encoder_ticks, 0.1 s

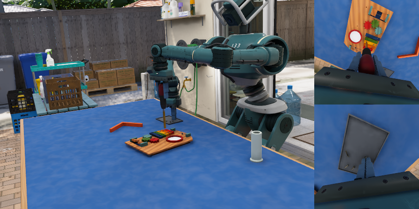R joints 93 59 -124 125 -108 64 119, 333 -242 15, 0 0 -100, -75 -66 0, 2. L joints 94 13 -86 75 -87 96 82, 510 23 217, -1 -1 -100, 34 -94 0, 34. Torso joints 351. Base. Camera 1083 1354 520, -37 -90 -23, -92 39 -7
3101,2714,638,3469,817,2774,3399,2,3123,2197,1074,2904,1063,3142,2986,34,351,0,0,2048

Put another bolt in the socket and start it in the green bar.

3101,2714,638,3469,817,2774,3399,0,3124,2198,1074,2905,1063,3142,2987,0,351,0,0,2048
